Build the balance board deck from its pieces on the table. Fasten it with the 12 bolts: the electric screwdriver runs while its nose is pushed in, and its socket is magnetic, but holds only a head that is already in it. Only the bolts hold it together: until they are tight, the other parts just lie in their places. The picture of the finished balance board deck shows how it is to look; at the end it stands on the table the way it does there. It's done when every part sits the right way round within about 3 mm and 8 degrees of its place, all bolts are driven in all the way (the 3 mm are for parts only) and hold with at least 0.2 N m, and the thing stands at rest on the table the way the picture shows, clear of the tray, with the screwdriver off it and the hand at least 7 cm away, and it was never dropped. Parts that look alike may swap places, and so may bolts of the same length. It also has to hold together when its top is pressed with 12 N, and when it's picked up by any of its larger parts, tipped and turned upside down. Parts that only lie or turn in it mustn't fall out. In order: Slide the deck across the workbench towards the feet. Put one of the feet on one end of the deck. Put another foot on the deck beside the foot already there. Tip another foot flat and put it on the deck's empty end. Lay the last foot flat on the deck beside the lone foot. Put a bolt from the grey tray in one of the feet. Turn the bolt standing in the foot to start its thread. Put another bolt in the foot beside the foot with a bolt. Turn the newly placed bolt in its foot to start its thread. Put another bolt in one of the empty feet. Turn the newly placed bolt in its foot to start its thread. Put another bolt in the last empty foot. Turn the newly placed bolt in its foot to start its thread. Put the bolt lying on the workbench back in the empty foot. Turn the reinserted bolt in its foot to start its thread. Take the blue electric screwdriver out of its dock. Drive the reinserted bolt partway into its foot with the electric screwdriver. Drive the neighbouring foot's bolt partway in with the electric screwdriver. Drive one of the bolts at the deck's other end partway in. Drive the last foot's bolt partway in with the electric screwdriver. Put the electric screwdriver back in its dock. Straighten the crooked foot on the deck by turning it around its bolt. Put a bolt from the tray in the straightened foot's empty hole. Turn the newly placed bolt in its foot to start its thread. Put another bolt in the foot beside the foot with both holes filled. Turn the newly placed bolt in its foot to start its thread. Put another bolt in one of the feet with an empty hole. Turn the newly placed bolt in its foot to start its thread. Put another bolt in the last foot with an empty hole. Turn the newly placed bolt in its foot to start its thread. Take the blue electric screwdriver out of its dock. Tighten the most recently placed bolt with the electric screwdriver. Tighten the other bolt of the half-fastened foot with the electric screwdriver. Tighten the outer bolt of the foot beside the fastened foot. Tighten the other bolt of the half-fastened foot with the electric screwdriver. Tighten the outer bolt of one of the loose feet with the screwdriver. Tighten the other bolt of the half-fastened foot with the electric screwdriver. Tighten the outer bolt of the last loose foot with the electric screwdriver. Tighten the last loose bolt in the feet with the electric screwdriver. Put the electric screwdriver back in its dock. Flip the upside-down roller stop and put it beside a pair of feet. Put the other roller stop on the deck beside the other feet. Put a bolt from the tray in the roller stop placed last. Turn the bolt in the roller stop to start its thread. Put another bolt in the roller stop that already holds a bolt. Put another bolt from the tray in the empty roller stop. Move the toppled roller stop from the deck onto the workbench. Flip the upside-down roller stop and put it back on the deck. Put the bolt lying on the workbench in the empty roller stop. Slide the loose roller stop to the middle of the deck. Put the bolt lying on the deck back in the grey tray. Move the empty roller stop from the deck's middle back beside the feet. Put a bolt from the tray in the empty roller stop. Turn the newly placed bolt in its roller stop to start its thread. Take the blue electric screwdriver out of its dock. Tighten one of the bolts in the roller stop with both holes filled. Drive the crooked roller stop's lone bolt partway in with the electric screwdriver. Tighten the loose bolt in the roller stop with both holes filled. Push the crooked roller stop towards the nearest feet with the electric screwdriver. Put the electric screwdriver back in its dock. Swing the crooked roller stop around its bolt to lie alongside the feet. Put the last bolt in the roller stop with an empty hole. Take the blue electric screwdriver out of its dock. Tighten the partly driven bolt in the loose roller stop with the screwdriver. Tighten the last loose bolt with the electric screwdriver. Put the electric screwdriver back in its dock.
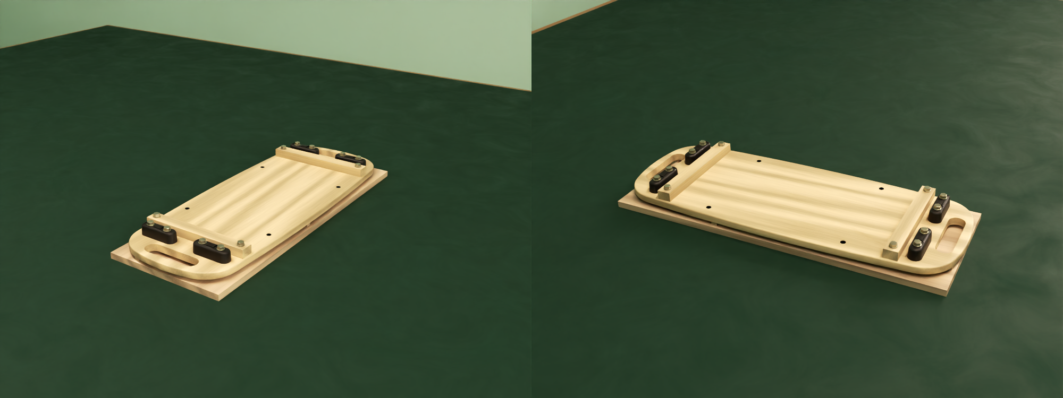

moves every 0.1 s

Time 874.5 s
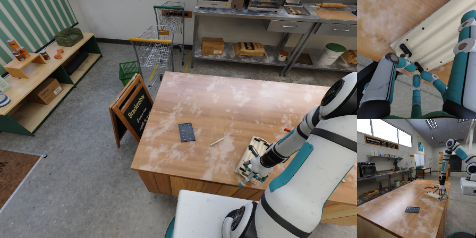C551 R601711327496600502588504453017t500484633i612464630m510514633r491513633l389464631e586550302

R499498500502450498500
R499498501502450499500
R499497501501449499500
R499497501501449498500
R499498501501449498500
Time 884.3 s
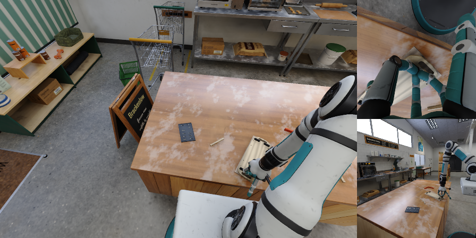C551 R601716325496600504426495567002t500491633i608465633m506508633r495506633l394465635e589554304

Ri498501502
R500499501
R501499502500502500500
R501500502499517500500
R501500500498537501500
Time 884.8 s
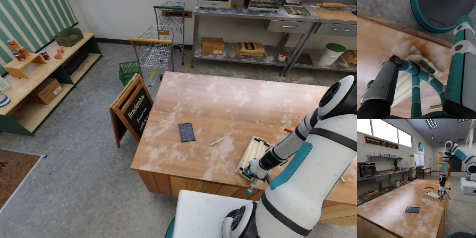C551 R602716326496600503433495575001t500491632i606466635m506508633r495506633l394465635e589554305

R500500499498548502500
R500500498498551502500
R500500498498551501500
R499500499498551501500t500501500
R499500499498551502500
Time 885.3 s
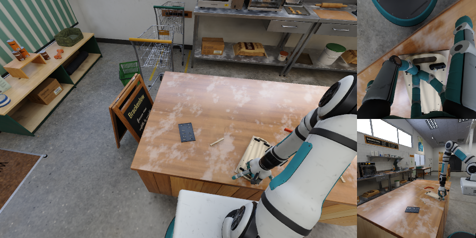C551 R602716326496600503520498598002t500491632i606466635m506508632r495506633l394465635e589554305

R500500499498551502500
R500500499498551501500
R499500500498551501500
R499500500498550502500
R499500500498550502500
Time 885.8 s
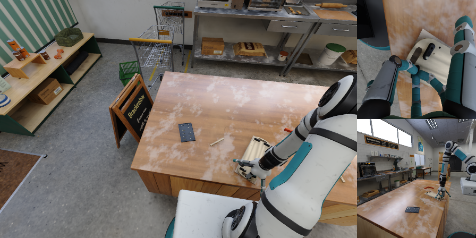C551 R601716326496600503591503540002t500491633i606466635m506508632r495506633l394465635e589554305

R500500500498551501500
R500500500498551501500
R500500500498551502500
R500500499498551502500
R500500499498551501500
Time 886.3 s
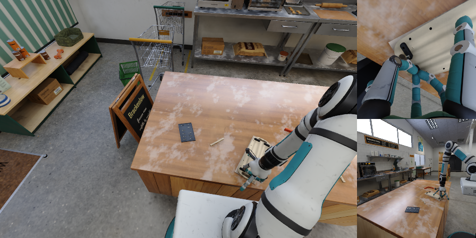C551 R601716326496600503590505457002t500491633i606466635m506508632r495506633l394465635e589554305

R499500500498551501500
R499500500498551502500
R499500499498551502500
R500500499498551502500
R500500499498550501500
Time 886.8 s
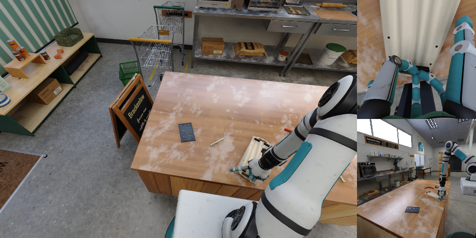C551 R601716326496600503516504401002t500491633i606466635m506508632r495506633l394465635e589554305

R500500499498550501500
R500500500498549502500
R500499500499534501500t500501500m499499500
Rt500499500m500501500r500501500
R499498499500487500500
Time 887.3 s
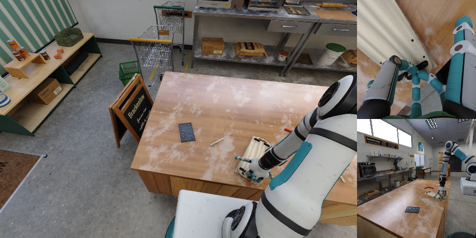C551 R601716326496600504443501418002t500490633i606466635m506508633r495506633l394465635e589554305

R500497499501465499500t500499500m501501500r499501500
R501496499502453498500t500499500m501501500r499501500
R500495499502450499500t500497500m502502500r498503500
R500493499502449499500t500494500i503499497m504505500r496506500l497499497
R500491499503449498500t500499500i505498496m501501500r499502500l495499496
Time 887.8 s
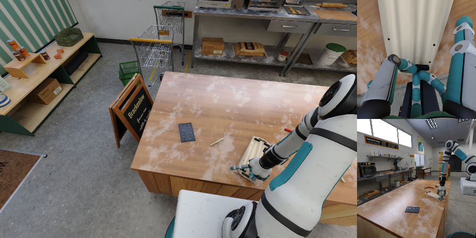C551 R601714326496600503520504402009t500487633i606466635m508511632r493509633l394465635e588552303

R500492499503449498500t500498500i506498495m502502500r498503500l495498495
R500493500502449499500t500498500m501502500r499503500l496499496
R499495500501449499500m501501500
R499496500502450498500i501500499r499502500
R499497500502450498500
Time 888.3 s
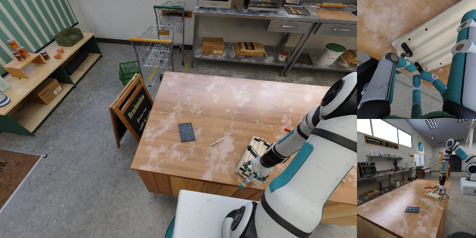C551 R601710327496600503592505460016t500484633i612464630m510513632r491513633l388464629e586550302

R499497500501449498500
R499498501501449498500i502499498
R499498501501450498500
R499498501501450499500i502499498
R498498501501449499500
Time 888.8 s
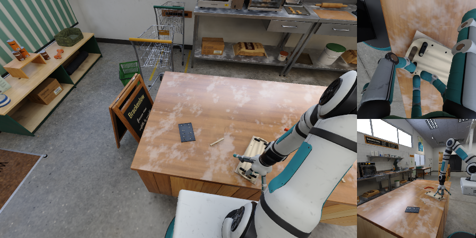C551 R601709327498600502586501551017t500483633i613463629m510513632r490513633l388464629e585549302

R498498501501449499500
R499498501501450499500
R499498501501450499500
R499498501501449499500
R499498500501449498500
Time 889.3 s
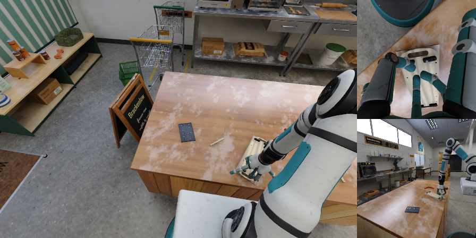C551 R600709328498600501517499598017t500483633i613463629m510513632r490513633l388464629e583549302

R499498500501449498500
R499498501500450499500
R499498501500450499500
R499498501500449499500
R499498501500449499500
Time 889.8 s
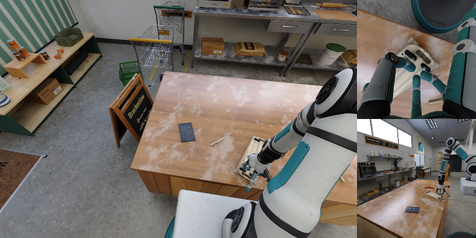C551 R599708329500600501423499564017t500483633i613463629m510513632r490513633l388464629e582548302

R499498501500454499500
R499498501500460500500
R499498500500470500500
R499498500500481500500
R500499499500491500500
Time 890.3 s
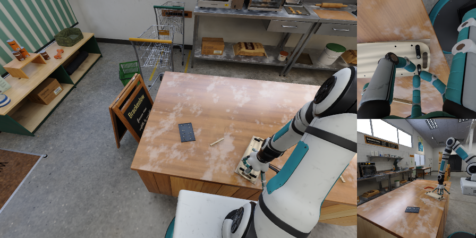C551 R599707330500600500400500504017t500483633i613463629m510513632r490513633l388464629e581548302

R500499499500497500500
hold
hold
hold
hold
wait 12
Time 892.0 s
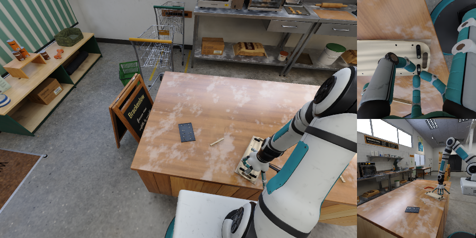C551 R599707330500600500400500501017t500483633i613463629m510513632r490513633l388464629e581548302

R501500498500503500500
R503504495501516501500
R506508491502530502500
R507509489501535503500
R507509490501532503500
